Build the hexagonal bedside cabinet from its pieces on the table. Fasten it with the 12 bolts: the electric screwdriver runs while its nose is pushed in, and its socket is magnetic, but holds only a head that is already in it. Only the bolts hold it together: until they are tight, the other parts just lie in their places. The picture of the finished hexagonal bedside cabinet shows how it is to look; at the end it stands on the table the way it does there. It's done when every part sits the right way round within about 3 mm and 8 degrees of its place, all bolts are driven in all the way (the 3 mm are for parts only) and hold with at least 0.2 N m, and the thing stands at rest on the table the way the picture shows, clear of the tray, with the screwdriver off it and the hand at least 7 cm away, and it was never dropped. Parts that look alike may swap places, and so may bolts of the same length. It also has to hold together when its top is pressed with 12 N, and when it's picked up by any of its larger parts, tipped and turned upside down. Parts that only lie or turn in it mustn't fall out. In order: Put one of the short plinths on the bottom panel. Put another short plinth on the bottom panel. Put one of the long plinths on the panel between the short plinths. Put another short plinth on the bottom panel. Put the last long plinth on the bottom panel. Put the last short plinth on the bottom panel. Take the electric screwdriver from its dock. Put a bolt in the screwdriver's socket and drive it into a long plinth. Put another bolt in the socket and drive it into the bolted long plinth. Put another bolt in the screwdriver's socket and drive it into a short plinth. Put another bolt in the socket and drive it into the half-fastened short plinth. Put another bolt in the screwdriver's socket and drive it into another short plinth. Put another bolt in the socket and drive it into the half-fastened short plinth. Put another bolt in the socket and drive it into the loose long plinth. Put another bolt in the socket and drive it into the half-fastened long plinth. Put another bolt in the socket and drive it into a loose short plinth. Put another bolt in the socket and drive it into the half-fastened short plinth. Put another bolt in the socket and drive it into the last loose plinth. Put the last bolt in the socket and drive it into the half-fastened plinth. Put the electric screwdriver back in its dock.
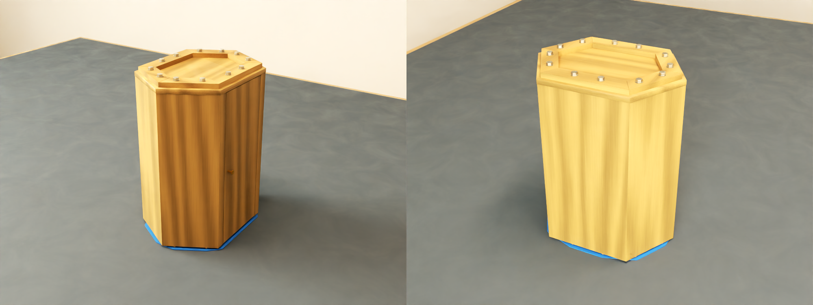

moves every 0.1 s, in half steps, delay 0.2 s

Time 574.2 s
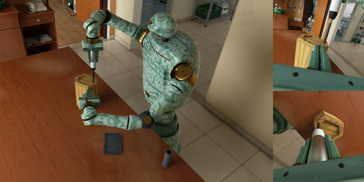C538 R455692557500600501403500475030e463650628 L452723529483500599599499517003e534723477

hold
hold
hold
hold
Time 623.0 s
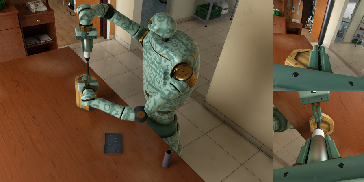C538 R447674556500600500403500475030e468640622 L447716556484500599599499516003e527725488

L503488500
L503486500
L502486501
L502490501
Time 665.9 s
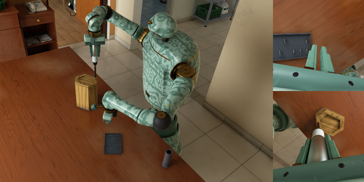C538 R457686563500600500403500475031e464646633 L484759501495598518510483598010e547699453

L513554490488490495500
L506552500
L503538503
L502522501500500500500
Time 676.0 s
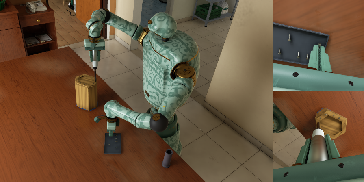C538 R457693563500600500403500475031e462652634 L488778497500600500495500600003e546706457

R500512500 L468452528532532511500
L466450534541538514500
L465448538544542519500
L464446540546542523500
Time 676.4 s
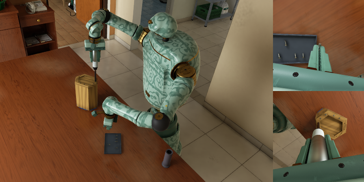C538 R457694563500600500403500475031e462652634 L483768501495598518513482598003e547703455

L462446539545540527500
R499508502 L459446539544538529500
L462444539543536533500
R498506499 L465440536543532536500
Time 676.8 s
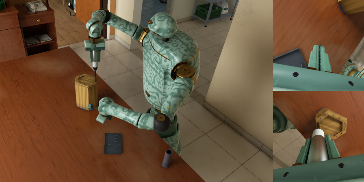C538 R457694563500600500403500475031e462652634 L475757509490586550545459579003e548705455

L464440533542530538500
L464440533542528540500
R500508500 L464442533541526545500
L466444534539522546500
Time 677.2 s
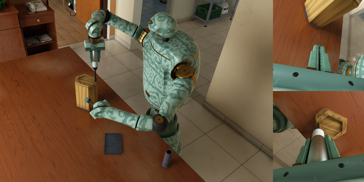C538 R457694563500600500403500475031e462652634 L467744517486563576573454551003e546709458

L464444533539518546500
L463442532541514548500
R500508500 L463442529538512548500
L464446527537510547500
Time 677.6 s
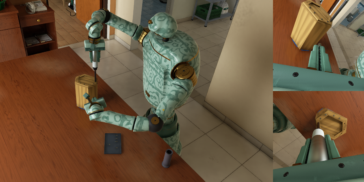C538 R457694563500600500403500475031e462652634 L460732523483533593592471527003e542715463

L472456521530506539500
L480468514522504527500
R498508499 L489482507511502515500
L496492505
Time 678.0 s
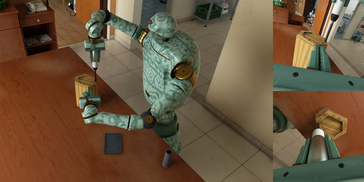C538 R457695563500600500403500475031e462652634 L453722528483504598598495517003e535719472

L499498502502500501500
R500508500 L500500500
hold
hold
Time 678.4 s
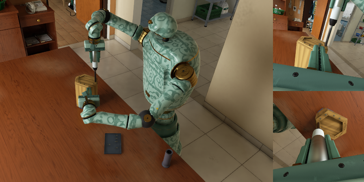C538 R457695563501600500403501475031e462652633 L452720529483500599599499517003e533720474

hold
hold
hold
hold
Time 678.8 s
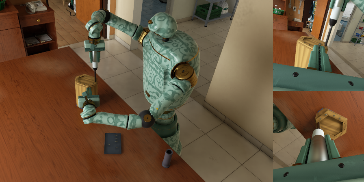C538 R457695563500600500403501475031e461653634 L452720529483500599599499517003e533720475

hold
R500508500
hold
R502506501
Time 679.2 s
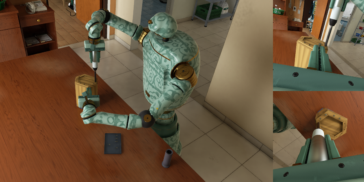C538 R457695563500600500403501475031e461653634 L452720529483500599599499517003e533720475

hold
hold
R500508500
hold
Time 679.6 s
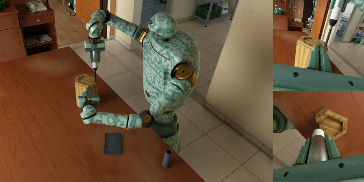C538 R457695563500600500403500475031e461653634 L452720529483500599599499517003e533720475

R500508500
R500508500
hold
hold
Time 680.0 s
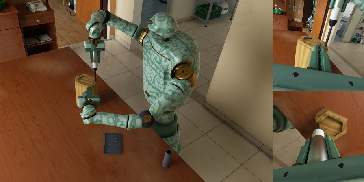C538 R457695563500600500403500475031e461653634 L452720529483500599599499517003e533720474

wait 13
R500502500
R501492498
R501480498
R502466501
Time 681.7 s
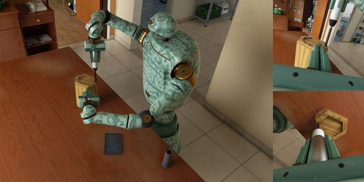C538 R457695563500600500403500475031e461653634 L452720529483500599599499517003e533720475

R502444501 L502498504
R502432501 L501498511
R493432496 L496500523
R483442489 L492498538
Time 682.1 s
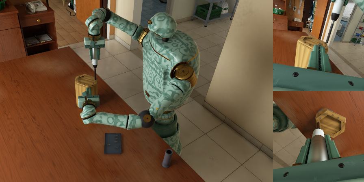C538 R457688563500600500403500475031e463649633 L452720529483500599599499517003e533720475

R473458480 L491498550
R462474471 L493496557
R462484471 L493498557
R474490478 L492498556
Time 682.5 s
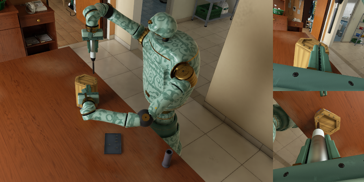C538 R453677560501600500403501475031e467641629 L450720536484500599599499516003e531721478

R486494488 L493500555
L494502550
L495504540
L497502529
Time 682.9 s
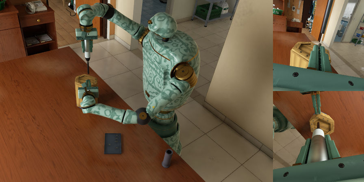C538 R447675556501600500403501475031e468640622 L448720548484500599599499516003e529722483

L499500517
L502500507
hold
hold
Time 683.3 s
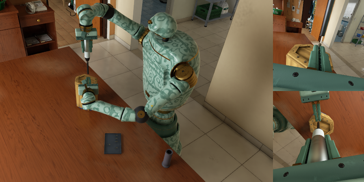C538 R447675556500600500403500475031e468640622 L447721555484500599599499516003e527723486

hold
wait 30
L500492503
L500484506
L499480507
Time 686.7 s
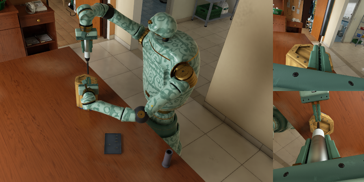C538 R447675556500600500403500475031e468640622 L447721555483500599599499517003e527723486

L499482504
L500486503
L503488500
L503488500
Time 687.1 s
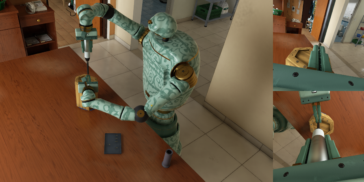C538 R447675556500600500403500475031e468640622 L447717556484500599599499516003e527722486

L503490500
L503488500
L503486500
L502486501502500501509
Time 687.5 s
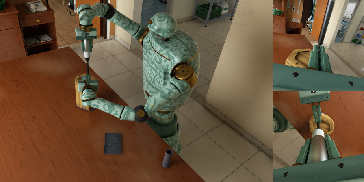C538 R447674556500600500403500475031e469640622 L447716556483500599599499517003e527722486

L502486501
hold
hold
L502494501
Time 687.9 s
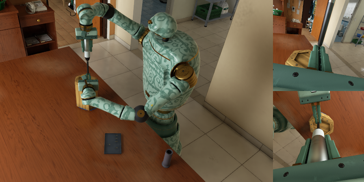C538 R447674556500600500403500475031e469640622 L447714556483500599599499517003e526721485

L502498501
L502502501
L502502501
L502502501500500500500
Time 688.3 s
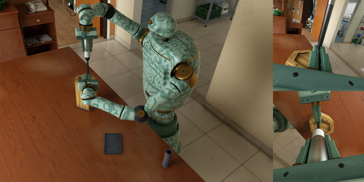C538 R447674556500600500403500475031e469640621 L447714556483500599599499517003e526721485

hold
hold
hold
hold
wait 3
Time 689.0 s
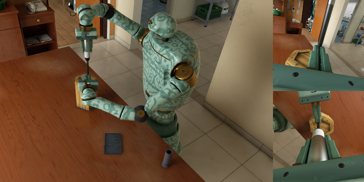C538 R447675556500600500403500475031e469640621 L447715556483500599599499517003e527721485

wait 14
L502498501500500500514
L502498501500500500512
hold
hold
L501500496
L503500484
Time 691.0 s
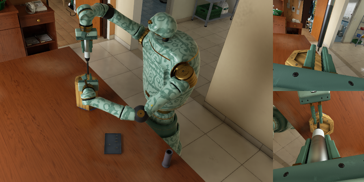C538 R447675556500600500403500475031e468640622 L447715556483500599599499517015e526721485

L508500465
L515500439
R502496501 L520504423495500503497
R499498507 L525514427485502511509
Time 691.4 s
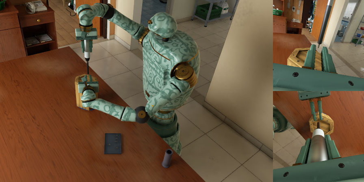C538 R447675556500600500403500475031e468640622 L448715551483500599599499517015e528721483

R499500517 L530526439472506521497
R495504530 L536540452460508529497
R493508539 L542548457453510534500
R494510545 L545550459452512535500e532484456
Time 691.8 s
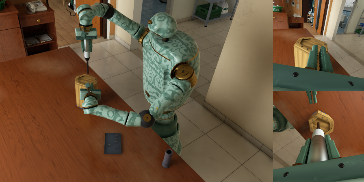C538 R447675558500600500403500475031e468640623 L453719536484513598598512514007e533719474

R494508547 L545548459450516534497
R494506547 L544548461452518532500
R494506547 L543546458450522531504
R494510547 L545548456451526530500
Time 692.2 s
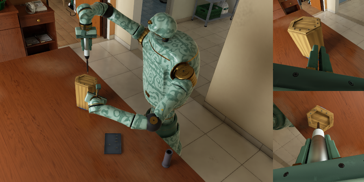C538 R445678567500600500403500475031e467642632 L462730527486543589592539496005e540715465

R495512543 L543546455451528527500
R497516531 L543544455451530524500
R499518520 L543542452452534522500
R501520508 L545544449454536521500
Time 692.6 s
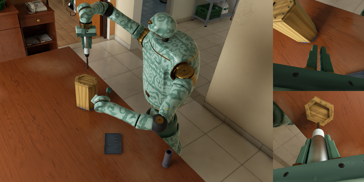C538 R443681576500600500403500475031e466644642 L471740518489569572579550464008e546709457

R502518501 L547544448453538518500
L545544449453538513500
R502500501 L543544452453540510500
L542542454455542507500
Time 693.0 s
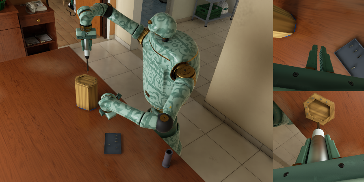C538 R443685578500600500403500475031e465647644 L481750507493588547557542429008e550702452

L539542454456542505500
L539540454459540502500
L535542459464536499500
L527546471474526499500
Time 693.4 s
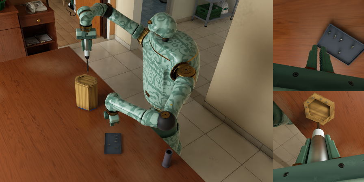C538 R443685578500600500403500475031e465647645 L489759497498598518530517406008e552697450

L517550483483516499500
L508550491490508499500
L503544497
L502530501
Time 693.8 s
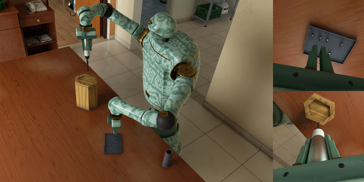C538 R443685578500600500403500475031e465647645 L494769491500600501513501401008e552696450

L500518503
hold
hold
hold
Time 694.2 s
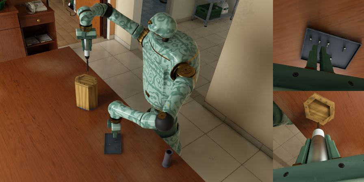C538 R443685578500600500403500475031e465647645 L494775491500600500513500401008e551699452

hold
hold
hold
hold
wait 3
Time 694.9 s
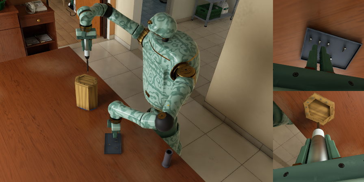C538 R443685578500600500403500475031e465647645 L493775491500600500513500401008e551700452

hold
hold
hold
hold
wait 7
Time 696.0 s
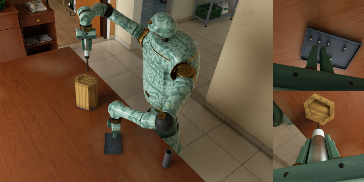C538 R443685578500600500403500475031e465647645 L493775491500600500513500401008e551700452

hold
hold
hold
hold
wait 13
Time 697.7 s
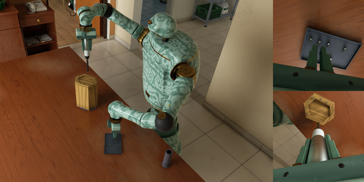C538 R443685578500600500403500475031e465647645 L493775491500600500513500401008e551700452

hold
L503500500
R503506500 L500508500
R503516497 L500516500
R503518497 L500518500500502500500
R501514498 L502516501
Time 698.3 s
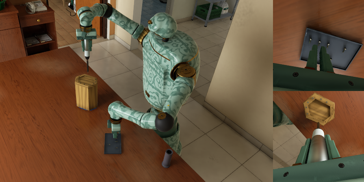C538 R443686578500600500403500475031e465647645 L493777491500600500513500401008e551700452

R503508500 L500512503
R503506500 L500510503
R502506501 L502508501
R500508500 L501508498
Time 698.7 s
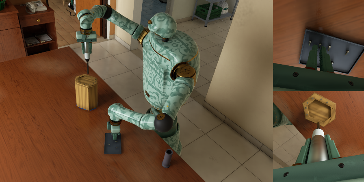C538 R443690577500600500403500475031e464649645 L493780491500600500512500401008e550702452

R502508501
R502506501
L502500501
L502500501
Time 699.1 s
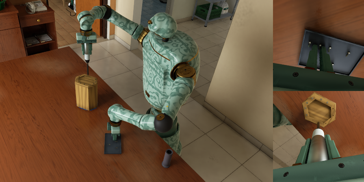C538 R443691577500600500403500475031e464651645 L493781491500600500512500401008e550703453

L502500501500500500497
hold
hold
hold
hold
